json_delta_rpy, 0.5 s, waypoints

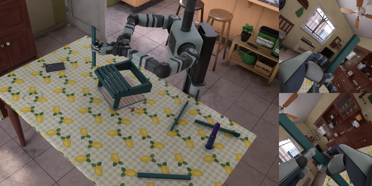R 663 79 425, 75 66 -4, 66 -74 6, 22, tips 13 24 104, 19 58 105, 6 59 104, -8 36 46. L 657 95 473, 68 -73 5, -74 -68 4, 27, tips 12 -20 104, 20 -59 105, 5 -59 106, -8 -34 55. Base. Camera 686 1559 1449, -16 -71 -69, -98 16 7

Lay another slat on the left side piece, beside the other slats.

{"right": {"position": {"x": -0.3, "y": 0.4, "z": 0.4}, "grip": 0.09, "thumb": {"thumb_x": 0.8, "thumb_y": 13.9, "thumb_z": -4.2}, "index": {"index_x": -0.8, "index_y": -7.3, "index_z": -1.9}, "middle": {"middle_x": -0.3, "middle_y": -6.3, "middle_z": -2.0}, "ring": {"ring_x": 0.0, "ring_y": -0.8, "ring_z": 0.7}}, "left": {"position": {"x": -22.4, "y": 23.9, "z": -1.0}, "rotation": {"roll": 0.0, "pitch": -0.1, "yaw": 0.0}, "thumb": {"thumb_x": 0.1, "thumb_y": 0.1, "thumb_z": 0.0}, "index": {"index_x": 0.0, "index_y": -0.1, "index_z": 0.0}, "middle": {"middle_x": 0.0, "middle_y": 0.4, "middle_z": 0.0}, "ring": {"ring_x": 0.0, "ring_y": -0.1, "ring_z": -0.6}}, "base": {"forward": 0.0, "left": 0.3, "turn_left": 0.0}}
